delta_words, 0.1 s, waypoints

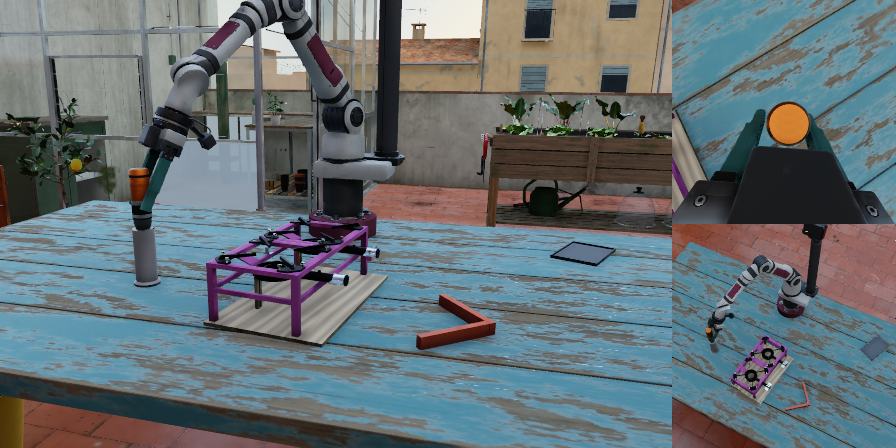R -350 210 1006, -34 90 -27, -62 0 79, 46. Camera 364, 0 24 97, 100 -1 0

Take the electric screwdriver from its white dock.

R left 8 down 18 near 4 tipaway 0
